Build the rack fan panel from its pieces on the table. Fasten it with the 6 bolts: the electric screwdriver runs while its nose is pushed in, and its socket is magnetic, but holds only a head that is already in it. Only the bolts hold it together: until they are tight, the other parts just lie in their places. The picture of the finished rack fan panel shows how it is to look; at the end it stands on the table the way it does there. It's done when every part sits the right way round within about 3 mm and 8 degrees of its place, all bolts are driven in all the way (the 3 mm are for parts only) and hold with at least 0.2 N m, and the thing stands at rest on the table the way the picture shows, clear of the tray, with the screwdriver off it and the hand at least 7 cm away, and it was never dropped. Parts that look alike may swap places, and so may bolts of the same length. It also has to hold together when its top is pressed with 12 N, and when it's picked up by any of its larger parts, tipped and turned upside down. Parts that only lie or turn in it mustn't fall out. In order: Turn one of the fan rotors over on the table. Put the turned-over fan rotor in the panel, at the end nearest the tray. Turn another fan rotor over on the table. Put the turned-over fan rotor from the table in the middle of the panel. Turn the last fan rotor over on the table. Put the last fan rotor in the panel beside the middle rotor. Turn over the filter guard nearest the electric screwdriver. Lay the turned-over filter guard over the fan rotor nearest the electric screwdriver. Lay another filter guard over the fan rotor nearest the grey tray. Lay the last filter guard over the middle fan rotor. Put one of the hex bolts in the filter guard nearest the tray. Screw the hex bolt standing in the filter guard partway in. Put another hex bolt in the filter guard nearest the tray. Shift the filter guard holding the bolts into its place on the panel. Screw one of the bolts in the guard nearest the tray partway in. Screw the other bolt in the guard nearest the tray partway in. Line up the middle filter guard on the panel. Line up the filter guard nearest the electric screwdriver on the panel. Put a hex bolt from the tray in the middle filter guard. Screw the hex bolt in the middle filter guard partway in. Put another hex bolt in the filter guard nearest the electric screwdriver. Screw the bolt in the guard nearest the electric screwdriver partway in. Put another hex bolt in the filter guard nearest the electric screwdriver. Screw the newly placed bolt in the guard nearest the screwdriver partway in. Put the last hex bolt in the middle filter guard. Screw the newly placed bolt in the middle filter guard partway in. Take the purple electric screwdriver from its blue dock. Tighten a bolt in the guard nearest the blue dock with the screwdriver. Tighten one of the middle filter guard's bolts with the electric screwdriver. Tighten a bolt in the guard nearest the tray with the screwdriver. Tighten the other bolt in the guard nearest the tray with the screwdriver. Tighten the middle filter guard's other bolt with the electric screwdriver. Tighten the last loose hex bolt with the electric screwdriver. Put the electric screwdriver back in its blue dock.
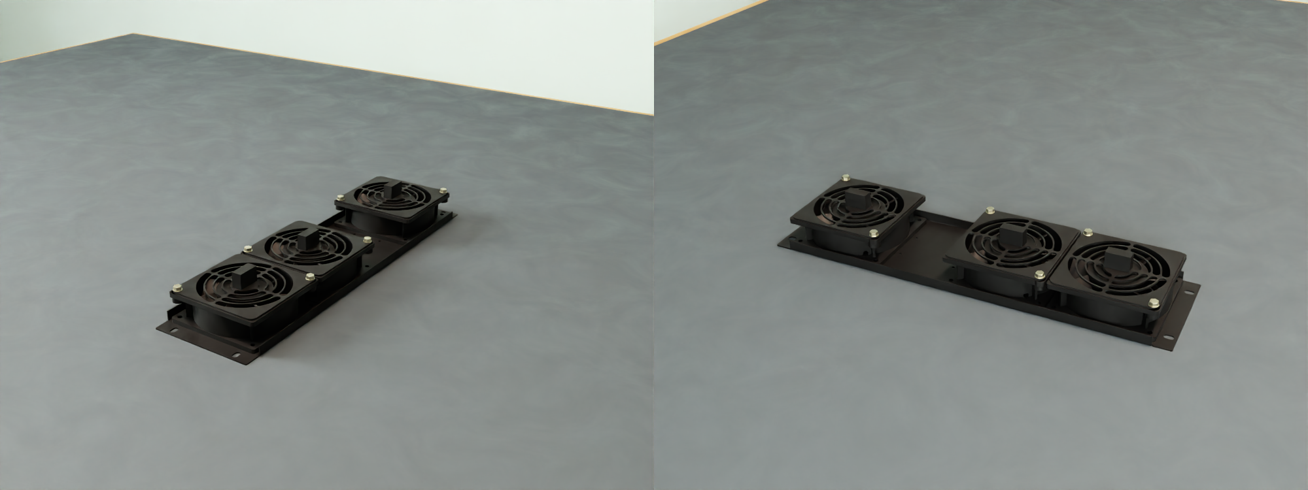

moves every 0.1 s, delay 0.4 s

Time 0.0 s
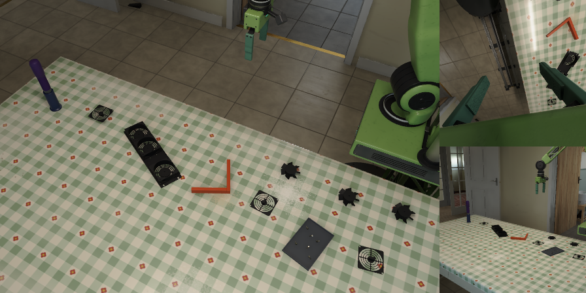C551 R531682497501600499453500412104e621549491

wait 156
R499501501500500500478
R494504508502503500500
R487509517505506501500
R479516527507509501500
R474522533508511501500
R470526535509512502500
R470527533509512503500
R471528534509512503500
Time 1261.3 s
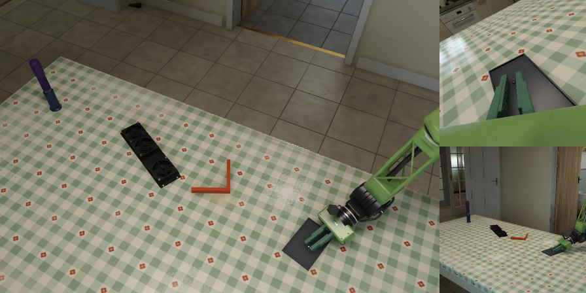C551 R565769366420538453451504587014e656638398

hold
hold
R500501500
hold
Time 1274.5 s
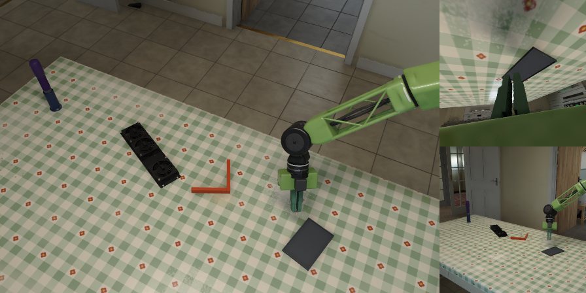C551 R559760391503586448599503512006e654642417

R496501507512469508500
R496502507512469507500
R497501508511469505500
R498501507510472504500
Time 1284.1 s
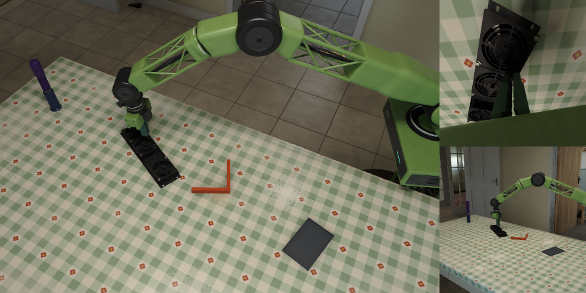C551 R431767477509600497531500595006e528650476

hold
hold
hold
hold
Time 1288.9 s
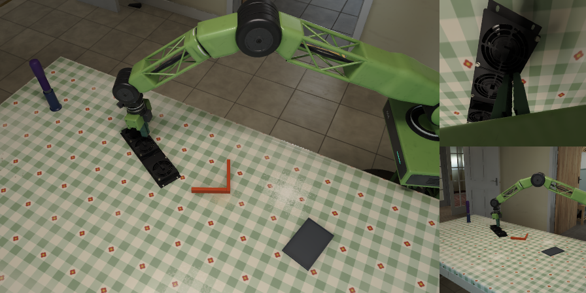C551 R431768477509600497531500595006e528650476

hold
hold
hold
hold
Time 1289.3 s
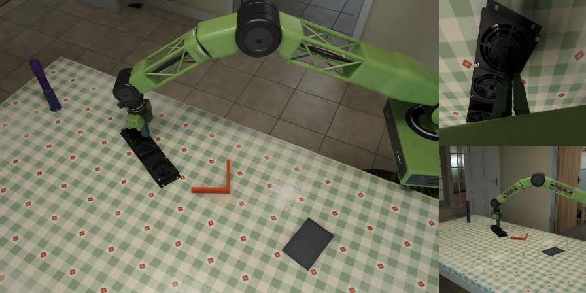C551 R431768477509600497531500595006e528650476

hold
R500502500
hold
hold
R501502500
hold
hold
hold
hold
R500503500
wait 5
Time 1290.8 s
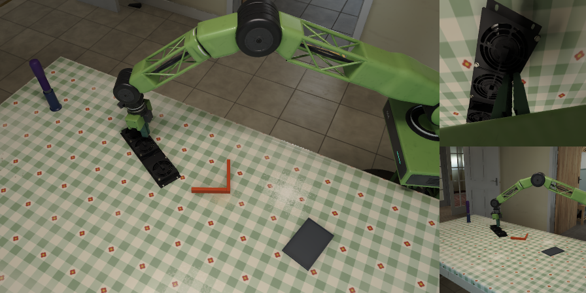C551 R431768477509600497531500595006e528650476

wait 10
R499503500
hold
R498503500
hold
hold
hold
hold
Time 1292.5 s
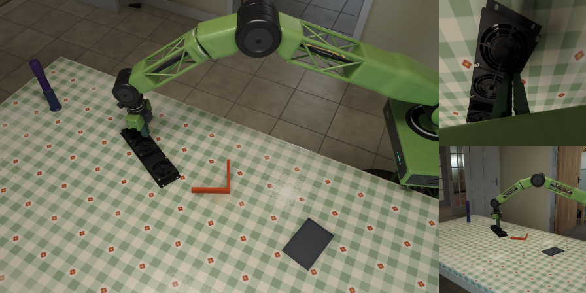C551 R431768477510600497531499595006e528651476

hold
hold
hold
hold
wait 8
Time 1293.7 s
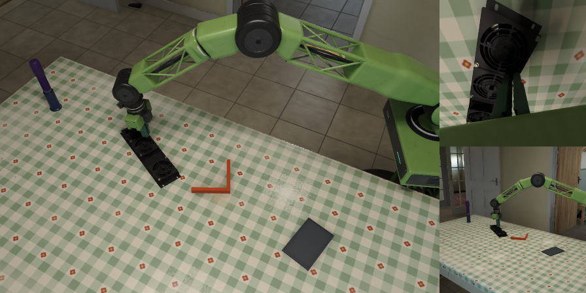C551 R431768477510599497531499595006e527651476

hold
hold
hold
hold
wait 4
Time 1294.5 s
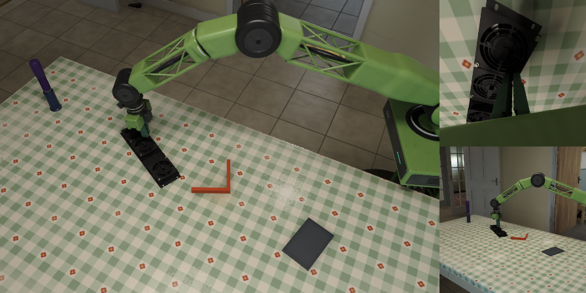C551 R431768477510599497531499595006e527651476

hold
hold
hold
hold
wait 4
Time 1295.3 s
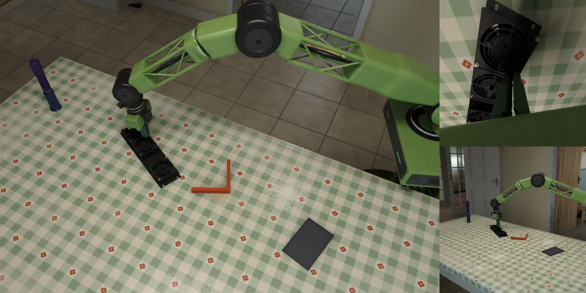C551 R431768477510599497531499595006e527651476

hold
hold
hold
hold
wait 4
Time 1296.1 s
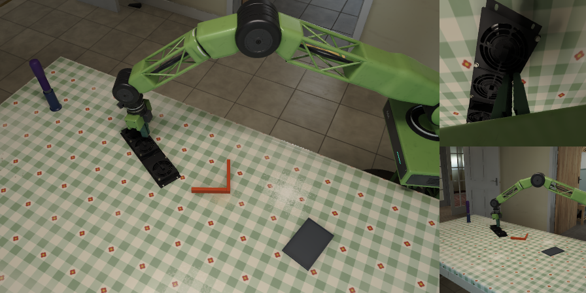C551 R431768477510599497531499595006e527651476

hold
hold
hold
hold
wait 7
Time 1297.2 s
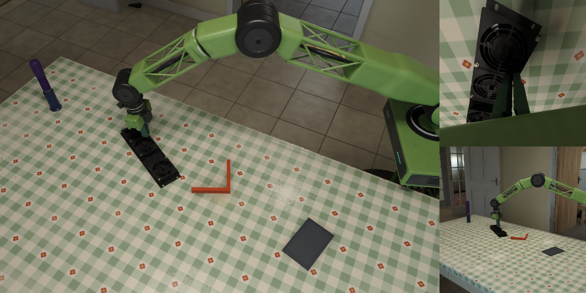C551 R431768477510599497531499595006e527651476

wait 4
R499502500501500502500
R500502500501500505500
R500502501501507505500
R501503502501518502500
R501503502500529500500
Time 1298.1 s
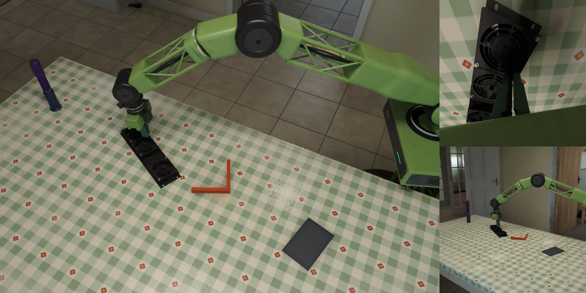C551 R431768477510599497531499595006e527651476

R502503502500538500500
R502503503501542500500
R503503503501543500500
R503503502501543500500
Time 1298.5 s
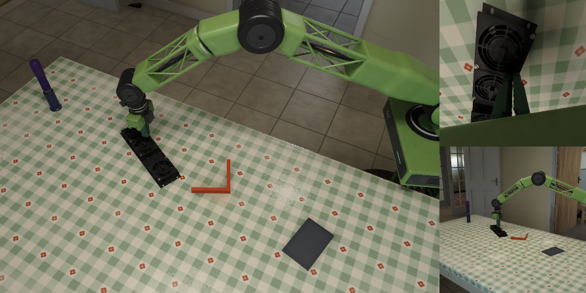C551 R431768477505600498542500591006e529647476

R503502501501542500500
R503502501500542499500
R503502501500542500500
R503502500500542499500
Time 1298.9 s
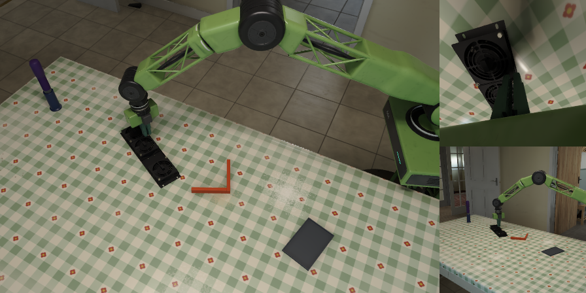C551 R432768479503600495586500552006e530645478

R503502500500541499500
R503502499500539499500
R502502499501534499500
R502502499500526499500
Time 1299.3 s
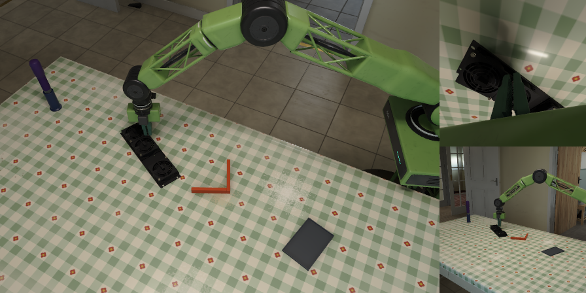C551 R433768480499600494600500492006e531642478

R501502499500514500500
hold
R501502500501501499500
hold
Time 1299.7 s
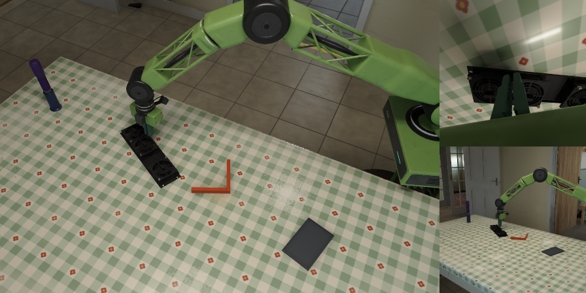C551 R435768480497600496580500440006e532640477

hold
hold
hold
hold
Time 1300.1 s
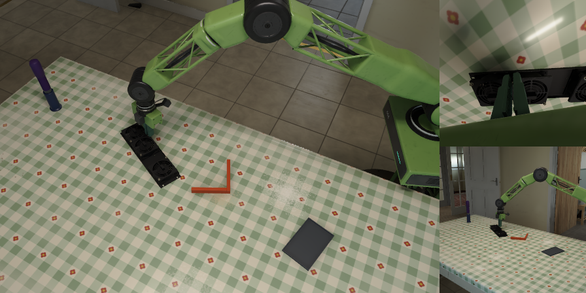C551 R435768479496600496572500431006e533639477

hold
hold
hold
hold
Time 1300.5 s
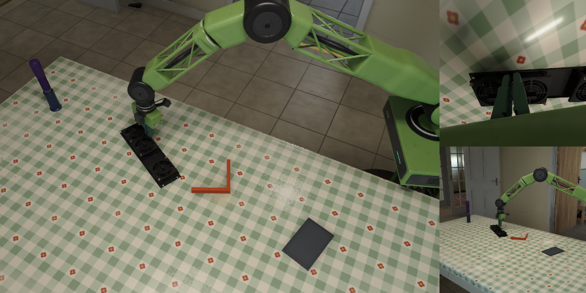C551 R435768479496600496572500430006e533639477

R500502500500502499500
R501502499500511499500
R501502499500522499500
R501502498500531499500
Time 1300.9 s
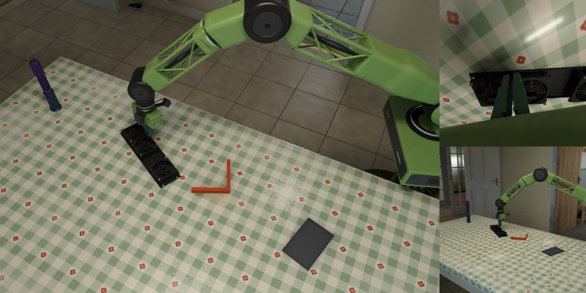C551 R435768479496600496572500430006e533639477

R501502498500536499500
R501502498500539500500
R500502498500539500500
R500502498499539499500
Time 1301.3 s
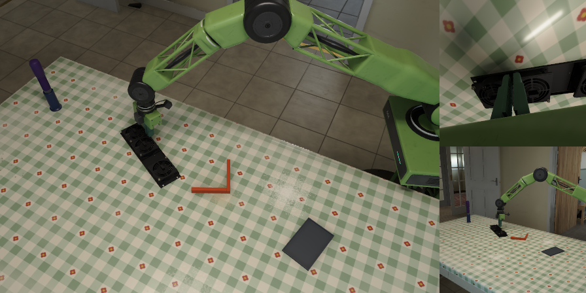C551 R435768479496600496560500420006e533639477

R500502498499539499500
R500502498499539500500
R499502498500539500500
R499502498499540500500
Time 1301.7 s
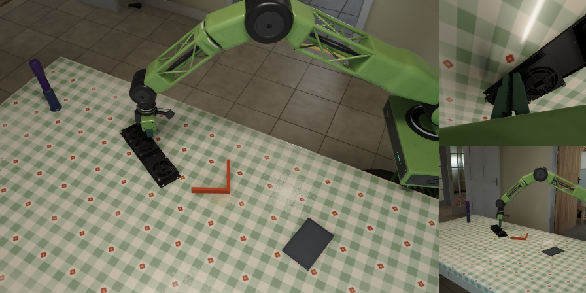C551 R436768478494600499515500401006e533638475

R499503498499540500500
R499502499499539500500
R498502499499540499500
R498502499499541499500
